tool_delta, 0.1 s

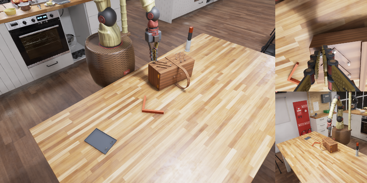R 90 636 1036, 4 100 -9, 91 0 42, 6. Base. Camera 1587, -2 67 74, 100 2 0

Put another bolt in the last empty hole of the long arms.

R499500502500500500494
